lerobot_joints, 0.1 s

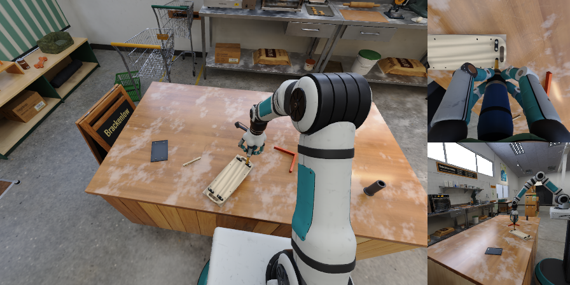R joints -11 36 105 -1 38 97, 586 95 150, 3 -1 -100, 8 -100 1, 26, tips 0 -27 146, 20 -8 146, 10 14 145, -13 14 146, -24 -9 146. Torso joints 720. Base. Camera 17 199 900, 61 9 -78, 15 -99 0
{"j1.pos": -10.5, "j2.pos": 36.0, "j3.pos": 104.6, "j4.pos": -1.1, "j5.pos": 37.8, "j6.pos": 96.7, "grip.pos": 17, "thumb_x.pos": 0.0, "thumb_y.pos": -26.6, "thumb_z.pos": 145.6, "index_x.pos": 19.7, "index_y.pos": -7.5, "index_z.pos": 145.8, "middle_x.pos": 9.9, "middle_y.pos": 14.2, "middle_z.pos": 144.9, "ring_x.pos": -12.9, "ring_y.pos": 14.4, "ring_z.pos": 146.1, "little_x.pos": -24.3, "little_y.pos": -8.5, "little_z.pos": 146.1, "t1.pos": 720.0, "forward.pos": 0.0, "left.pos": 0.0, "turn_left.pos": 0.0}

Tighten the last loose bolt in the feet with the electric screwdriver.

{"j1.pos": -10.6, "j2.pos": 36.2, "j3.pos": 104.7, "j4.pos": -1.4, "j5.pos": 37.6, "j6.pos": 97.0, "grip.pos": 7, "thumb_x.pos": 1.0, "thumb_y.pos": 4.0, "thumb_z.pos": 125.9, "index_x.pos": -19.3, "index_y.pos": 3.6, "index_z.pos": 113.8, "middle_x.pos": -11.5, "middle_y.pos": -14.1, "middle_z.pos": 116.9, "ring_x.pos": 9.9, "ring_y.pos": -18.5, "ring_z.pos": 113.3, "little_x.pos": 18.6, "little_y.pos": 2.3, "little_z.pos": 111.1, "t1.pos": 719.8, "forward.pos": 0.0, "left.pos": -0.1, "turn_left.pos": 0.0}
